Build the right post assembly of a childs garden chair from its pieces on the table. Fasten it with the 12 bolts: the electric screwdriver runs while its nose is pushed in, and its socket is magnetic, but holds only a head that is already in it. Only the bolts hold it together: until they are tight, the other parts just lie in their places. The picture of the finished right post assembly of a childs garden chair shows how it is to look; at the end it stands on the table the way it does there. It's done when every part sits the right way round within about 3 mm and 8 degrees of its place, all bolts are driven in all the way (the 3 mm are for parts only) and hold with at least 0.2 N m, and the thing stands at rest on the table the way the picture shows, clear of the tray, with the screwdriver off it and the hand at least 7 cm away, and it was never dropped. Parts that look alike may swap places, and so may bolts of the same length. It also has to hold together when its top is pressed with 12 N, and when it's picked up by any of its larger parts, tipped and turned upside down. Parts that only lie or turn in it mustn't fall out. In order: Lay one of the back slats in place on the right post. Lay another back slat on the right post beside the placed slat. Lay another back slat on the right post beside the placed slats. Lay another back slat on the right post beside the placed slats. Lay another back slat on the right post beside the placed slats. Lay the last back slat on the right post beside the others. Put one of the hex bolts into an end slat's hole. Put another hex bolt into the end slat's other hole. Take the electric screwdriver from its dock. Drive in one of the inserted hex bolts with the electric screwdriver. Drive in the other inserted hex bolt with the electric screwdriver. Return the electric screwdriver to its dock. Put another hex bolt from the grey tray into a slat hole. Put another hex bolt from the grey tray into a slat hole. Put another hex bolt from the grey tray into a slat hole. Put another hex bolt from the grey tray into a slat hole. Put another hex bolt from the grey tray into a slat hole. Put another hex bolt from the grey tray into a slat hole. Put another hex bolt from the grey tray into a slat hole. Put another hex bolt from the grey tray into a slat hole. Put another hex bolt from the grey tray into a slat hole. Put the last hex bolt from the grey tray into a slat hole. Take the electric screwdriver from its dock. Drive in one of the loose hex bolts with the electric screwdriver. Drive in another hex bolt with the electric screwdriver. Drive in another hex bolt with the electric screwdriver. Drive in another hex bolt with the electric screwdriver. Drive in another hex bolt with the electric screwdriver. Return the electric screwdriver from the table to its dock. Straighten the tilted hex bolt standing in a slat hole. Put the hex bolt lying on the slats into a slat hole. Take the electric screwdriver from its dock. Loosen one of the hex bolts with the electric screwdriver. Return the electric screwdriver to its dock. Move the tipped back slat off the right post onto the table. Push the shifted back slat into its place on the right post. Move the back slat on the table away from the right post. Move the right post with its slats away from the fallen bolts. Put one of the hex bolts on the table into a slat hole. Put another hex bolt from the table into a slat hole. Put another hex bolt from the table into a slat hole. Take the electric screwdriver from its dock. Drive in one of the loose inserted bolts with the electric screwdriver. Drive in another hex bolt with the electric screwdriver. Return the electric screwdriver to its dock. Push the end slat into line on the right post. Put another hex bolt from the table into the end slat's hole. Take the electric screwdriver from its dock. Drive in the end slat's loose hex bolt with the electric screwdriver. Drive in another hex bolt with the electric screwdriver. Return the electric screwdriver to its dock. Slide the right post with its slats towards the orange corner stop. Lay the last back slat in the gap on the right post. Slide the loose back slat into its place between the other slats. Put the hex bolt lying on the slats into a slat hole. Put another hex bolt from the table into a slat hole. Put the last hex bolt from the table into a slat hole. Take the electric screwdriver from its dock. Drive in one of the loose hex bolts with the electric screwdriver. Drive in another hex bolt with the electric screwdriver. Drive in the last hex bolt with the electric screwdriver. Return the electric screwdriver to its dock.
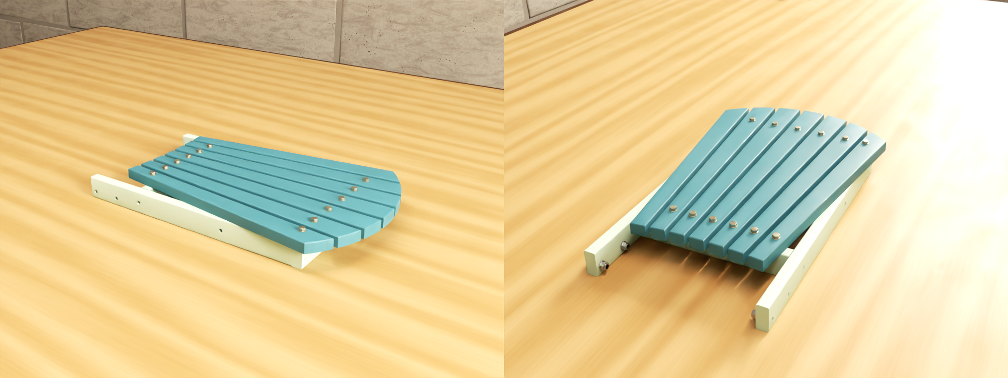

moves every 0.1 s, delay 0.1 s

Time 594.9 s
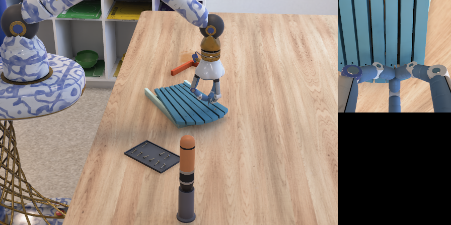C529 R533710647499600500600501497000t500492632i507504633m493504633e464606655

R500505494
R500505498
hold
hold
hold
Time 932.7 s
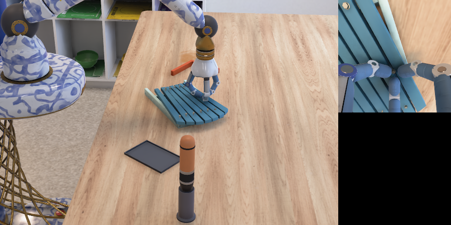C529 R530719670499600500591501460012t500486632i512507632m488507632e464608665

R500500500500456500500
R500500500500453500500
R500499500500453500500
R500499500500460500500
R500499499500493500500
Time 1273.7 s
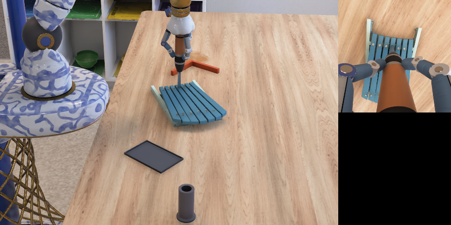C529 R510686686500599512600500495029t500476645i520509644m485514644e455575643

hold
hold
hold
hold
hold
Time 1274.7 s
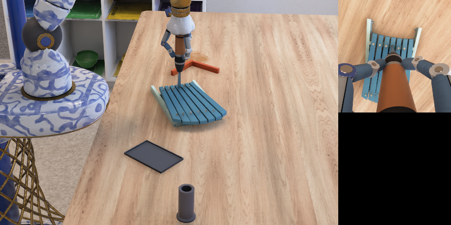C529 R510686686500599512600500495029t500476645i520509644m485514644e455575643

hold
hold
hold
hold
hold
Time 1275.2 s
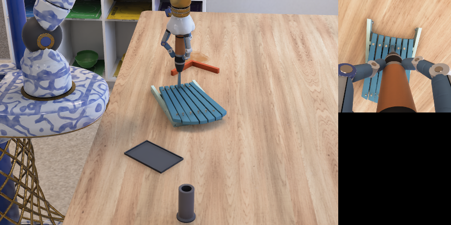C529 R510686686500599512600500495029t500476645i520509644m485514644e455575643

hold
hold
hold
hold
hold
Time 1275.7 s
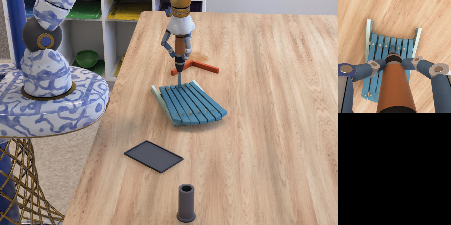C529 R510686686500599512600500495029t500476645i520509644m485514644e455575643

hold
hold
hold
hold
hold
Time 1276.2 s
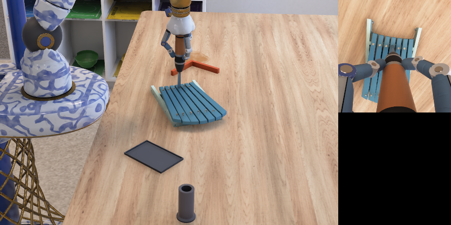C529 R510686686500599512600500495029t500476645i520509644m485514644e455575643

hold
hold
hold
hold
hold
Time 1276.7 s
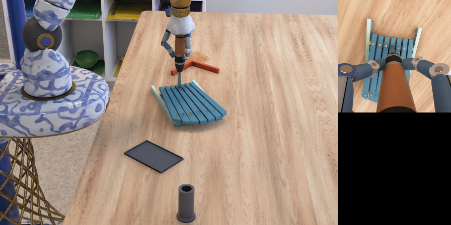C529 R510686686500599512600500495029t500476645i520509644m485514644e455575643

hold
hold
hold
hold
hold
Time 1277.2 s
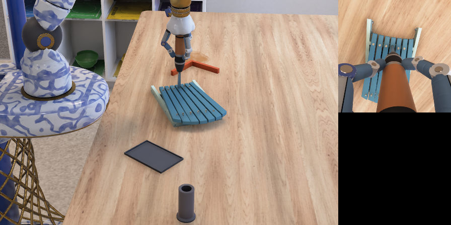C529 R510686686500599512600500495029t500476645i520509644m485514644e455575643

hold
hold
hold
hold
hold
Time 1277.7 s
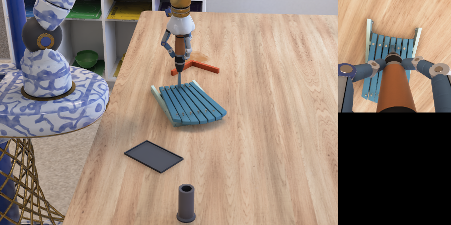C529 R510686686500599512600500495029t500476645i520509644m485514644e455575643

hold
hold
hold
hold
hold
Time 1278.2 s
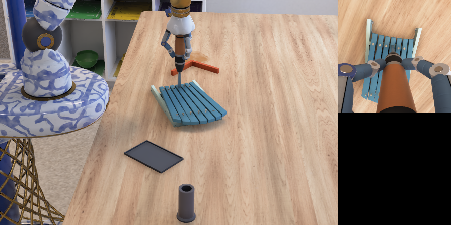C529 R510686686500599512600500495029t500476645i520509644m485514644e455575643

hold
hold
hold
hold
hold
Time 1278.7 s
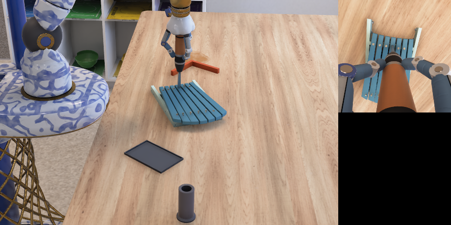C529 R510686686500599512600500495029t500476645i520509644m485514644e455575643

hold
hold
hold
hold
hold
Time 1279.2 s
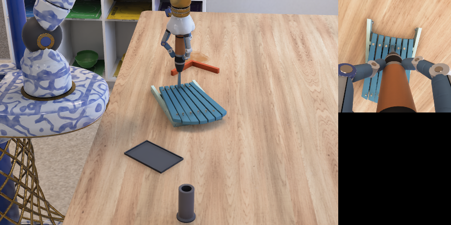C529 R510686686500599512600500495029t500476645i520509644m485514644e455575643

R500514500500500501500
R500514499501500501500
R500514498
R500514499501500501500
hold
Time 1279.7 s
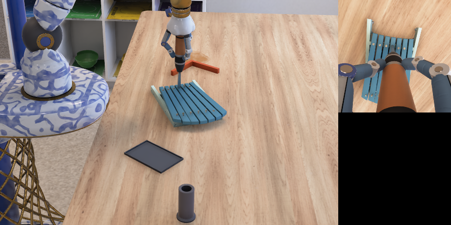C529 R510686685500599513600501494029t500476645i520509644m485514644e455575642

hold
hold
hold
hold
hold
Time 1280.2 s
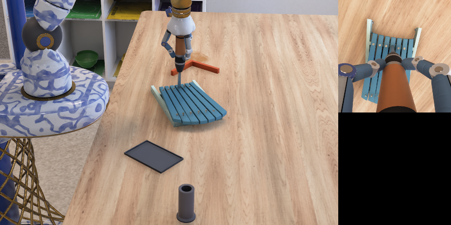C529 R510686685500599514600501494029t500476645i520509644m485514644e456575642

hold
hold
hold
hold
hold
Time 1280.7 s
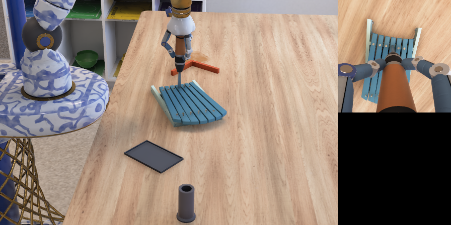C529 R510686685500599514600501494029t500476645i520509644m485514644e455575642

hold
R500514499
R500514499501500501500
R501514498502500501500
R501514498
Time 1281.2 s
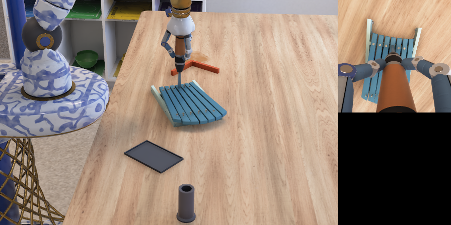C529 R510686685500599514600501495029t500476645i520509644m485514644e455575642

hold
hold
hold
hold
hold
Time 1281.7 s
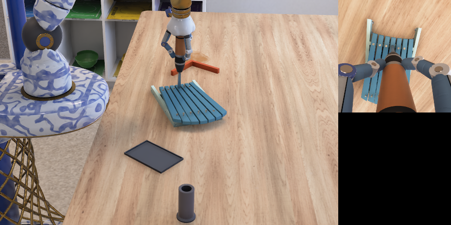C529 R510686685500599514600501495029t500476645i521509644m485514644e455575642

hold
hold
hold
hold
hold
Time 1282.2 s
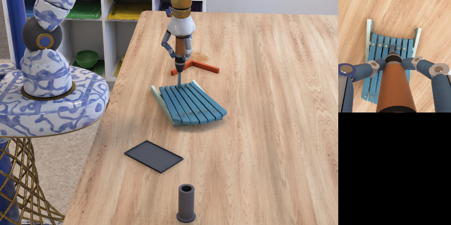C529 R510686685500599514600501495029t500476645i521509644m485514644e456575642

hold
R501514498502500501500
R501514497
R501514497503500502500
R501514497
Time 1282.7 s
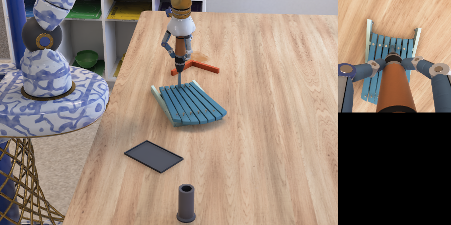C529 R510686685500599515600501495029t500476645i521509644m485514644e456575641

hold
R500514497
hold
hold
hold
